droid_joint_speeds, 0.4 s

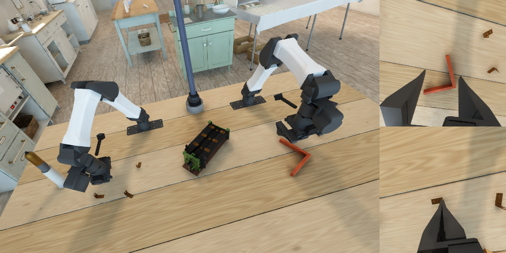R joints -28 27 97 71 98 -26, 281 -466 29, -31 0 -95, 2 100 0, 0. L joints 1 29 73 83 91 2, 397 296 107, -7 2 -100, -2 100 2, 75. Camera 820 -148 682, -70 9 -70, 23 97 -11

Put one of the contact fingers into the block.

[0.00, 0.00, -0.02, 0.03, 0.00, 0.00, 1.00, 0.02, 0.00, 0.00, -0.01, -0.01, 0.06, 0.65]
